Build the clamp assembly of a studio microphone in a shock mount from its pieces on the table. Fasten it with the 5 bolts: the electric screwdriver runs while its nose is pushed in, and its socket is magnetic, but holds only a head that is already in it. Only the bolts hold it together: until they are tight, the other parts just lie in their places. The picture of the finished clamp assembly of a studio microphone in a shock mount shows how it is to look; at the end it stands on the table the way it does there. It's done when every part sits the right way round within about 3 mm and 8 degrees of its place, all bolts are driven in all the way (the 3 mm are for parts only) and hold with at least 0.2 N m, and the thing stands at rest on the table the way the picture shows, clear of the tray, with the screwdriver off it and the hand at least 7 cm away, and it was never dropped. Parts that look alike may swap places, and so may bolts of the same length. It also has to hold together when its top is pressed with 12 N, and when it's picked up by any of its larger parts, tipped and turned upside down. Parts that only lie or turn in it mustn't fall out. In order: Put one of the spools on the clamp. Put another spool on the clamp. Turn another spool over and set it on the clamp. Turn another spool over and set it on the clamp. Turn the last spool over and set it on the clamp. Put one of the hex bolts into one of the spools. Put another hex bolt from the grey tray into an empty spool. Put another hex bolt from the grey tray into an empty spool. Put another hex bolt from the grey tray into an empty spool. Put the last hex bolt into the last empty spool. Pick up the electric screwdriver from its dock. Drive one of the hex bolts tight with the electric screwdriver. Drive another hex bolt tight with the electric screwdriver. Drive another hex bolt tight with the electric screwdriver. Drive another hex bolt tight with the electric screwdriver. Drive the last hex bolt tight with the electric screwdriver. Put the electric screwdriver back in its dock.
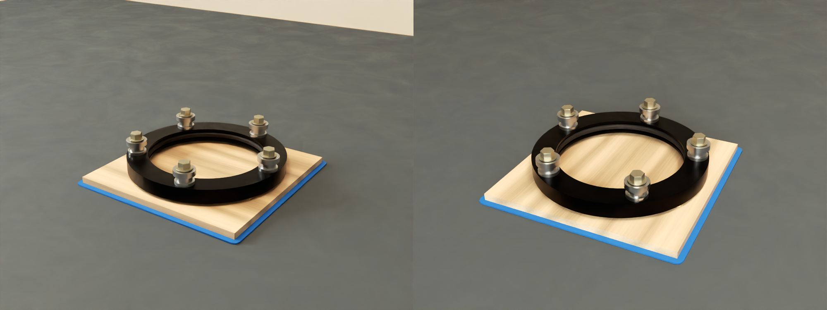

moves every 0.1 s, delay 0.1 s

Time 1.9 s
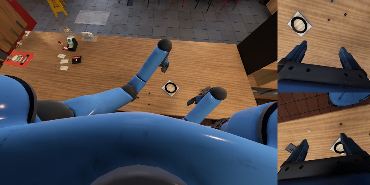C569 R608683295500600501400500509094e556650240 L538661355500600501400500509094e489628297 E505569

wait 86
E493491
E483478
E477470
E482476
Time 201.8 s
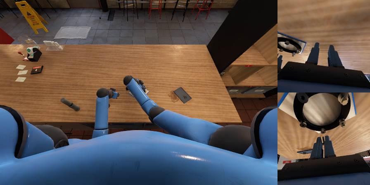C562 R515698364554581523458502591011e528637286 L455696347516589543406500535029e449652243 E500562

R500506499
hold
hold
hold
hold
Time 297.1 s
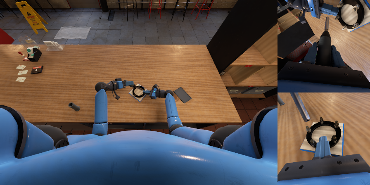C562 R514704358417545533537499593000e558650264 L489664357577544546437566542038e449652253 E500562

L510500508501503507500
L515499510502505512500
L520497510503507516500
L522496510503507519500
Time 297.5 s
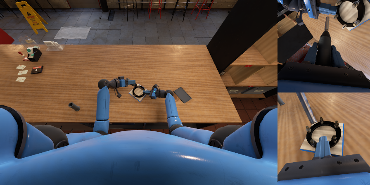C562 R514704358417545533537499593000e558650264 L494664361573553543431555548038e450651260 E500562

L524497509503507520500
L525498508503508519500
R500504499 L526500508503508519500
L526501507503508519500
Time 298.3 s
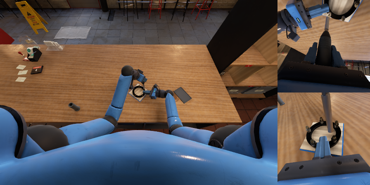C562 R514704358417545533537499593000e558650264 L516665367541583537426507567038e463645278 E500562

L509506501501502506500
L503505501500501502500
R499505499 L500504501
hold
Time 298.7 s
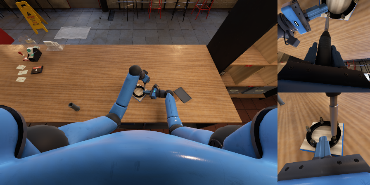C562 R514704358417545533537499593000e558650264 L519668367535586536428500569038e465644279 E500562

hold
hold
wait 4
L500499500500500501500
hold
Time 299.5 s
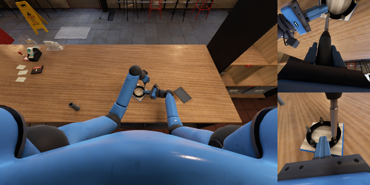C562 R514704358417545533537499593000e558650264 L519668367535586536428500569038e466644279 E500562

hold
hold
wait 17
L500503500
L500508500
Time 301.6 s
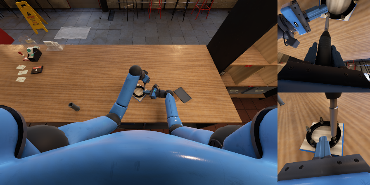C562 R514704358417545533537499593000e558650264 L519668367535586536428500569038e466644279 E500562

L500507501
hold
hold
hold
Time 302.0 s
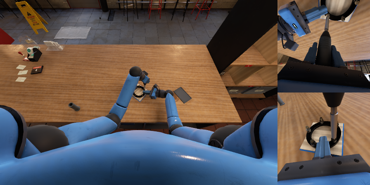C562 R514704358417545533537499593000e558650264 L519670367535586536428500569038e465645278 E500562

hold
L500499500
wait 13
L501500500
L501501500
L501502500
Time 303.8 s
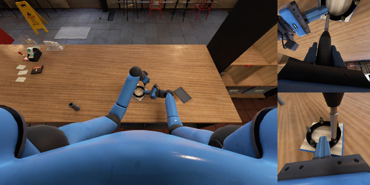C562 R514704358417545533537499593000e558650264 L519670367535586536428500569038e465645278 E500562

hold
L500501501
hold
L499501500
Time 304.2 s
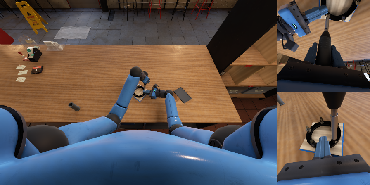C562 R514704358417545533537499593000e558650264 L520671367535586537428500569038e465645278 E500562

hold
L500501500
hold
hold
hold
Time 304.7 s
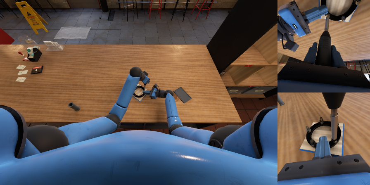C562 R514704358417545533537499593000e558650264 L519671367535586537428500569038e465645278 E500562

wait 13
L500502500
L500503500
L500504500
L500504500
L500505500
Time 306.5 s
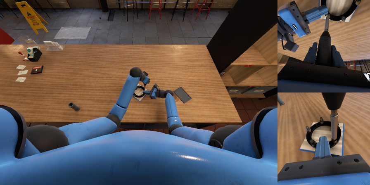C562 R514704358417545533537499593000e558650264 L519671367535586537428499569038e465645278 E500562

L500506500
R500505499
hold
L500505501
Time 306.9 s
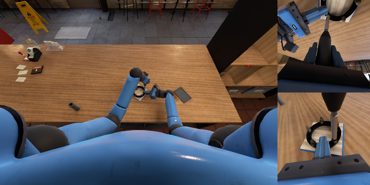C562 R514704358417545533537499593000e558650264 L519672367535586537428499569038e465645278 E500562

R500506499
hold
hold
L500505500
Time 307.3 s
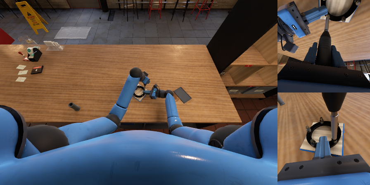C562 R514704358417544533537499593000e558650264 L519672367535586537428499569038e465645278 E500562

hold
hold
L500505501
hold
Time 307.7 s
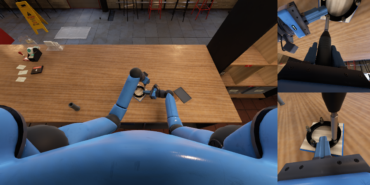C562 R514704358417544533537499593000e558650264 L519672367535586537428499569038e465645278 E500562

L500505500
hold
hold
hold
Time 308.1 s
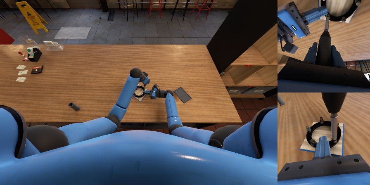C562 R514704358417544533537499593000e558650264 L519672367535586538428499569038e465645278 E500562

L500505501
hold
L500505500
L500505500
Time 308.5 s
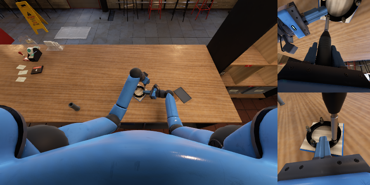C562 R514704358417544533537499593000e558650264 L519673367535586537428499569038e465645278 E500562

hold
hold
L500505500
hold
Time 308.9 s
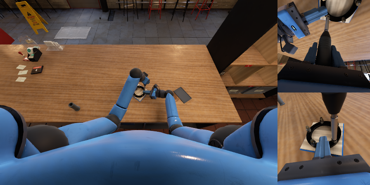C562 R514704358417544533537499593000e558650264 L519673367535586537428499569038e465645277 E500562

hold
hold
L500505500
hold
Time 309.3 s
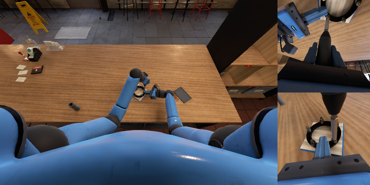C562 R514704358417544533537499593000e558650264 L519673367535586538428499569038e465645277 E500562

hold
hold
hold
hold
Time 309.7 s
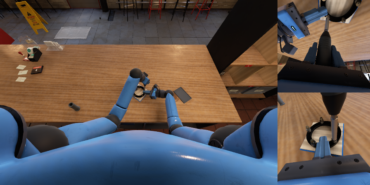C562 R514704358417544533537499593000e558650264 L519673367535586538428499569038e465645277 E500562

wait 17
L500504499
hold
L500505500
hold
